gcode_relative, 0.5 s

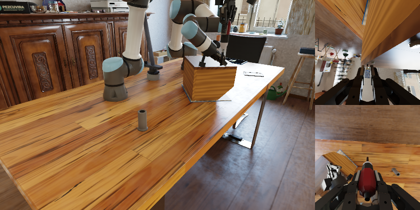R 639 -280 421, 0 0 -100, 6 -100 0, 30. L 558 -68 231, 40 68 -62, -87 49 -3, 13. Camera 989 -1130 489, -58 69 -43, 76 64 1

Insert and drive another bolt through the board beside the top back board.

T1 G91 G1 X-5.2 Y19.4 Z-0.9 A0.0 B0.0 C0.0 S20.0
T2 G91 G1 X-1.4 Y2.3 Z8.2 A-0.3 B-0.1 C0.1 S13.2
